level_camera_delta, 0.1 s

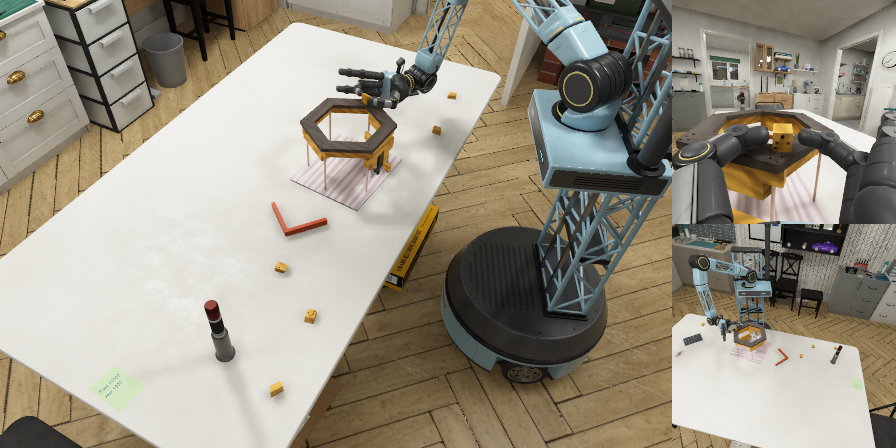R 92 942 1415, -73 -16 -66, -67 0 74, 34, tips 0 -30 158, 30 124 157, 0 27 160, -30 124 157. Base. Camera 1154, 0 73 68, 100 0 0

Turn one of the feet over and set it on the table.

R500497500502500498501t500500500i500500499m500500500r500500500
